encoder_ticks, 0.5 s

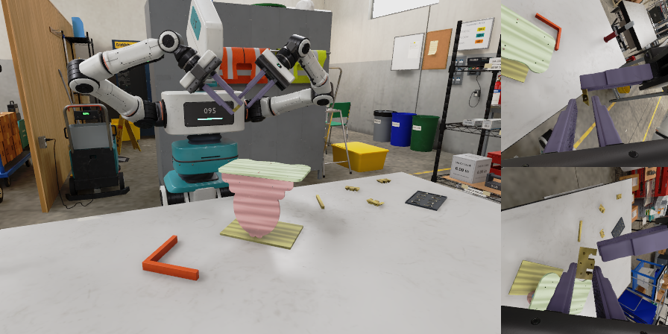R joints 125 39 -90 100 -59 62 -89, 466 -4 326, 29 64 -71, 31 64 71, 27. L joints 108 43 -70 94 -51 76 46, 439 39 341, 7 -75 -65, -30 -64 71, 26. Torso joints 205. Base. Camera 1385 -324 409, -89 36 -27, 37 93 0
3471,2495,1029,3190,1376,2748,1037,27,3280,2541,1257,3121,1462,2912,2574,26,205,0,0,2048

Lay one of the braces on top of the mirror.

3471,2495,1029,3190,1376,2748,1037,0,3266,2519,1247,3132,1444,2882,2581,26,205,0,0,2048
